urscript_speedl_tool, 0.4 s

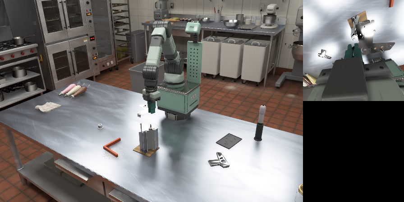R -25 670 1287, -1 100 0, -67 -1 74, 8. Camera 947, -2 43 90, 100 4 0

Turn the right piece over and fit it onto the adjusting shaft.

speedl(in_tool([-0.001, -0.018, 0.042, 0.02, -0.01, -0.30]), a=5)
rq_move(254)
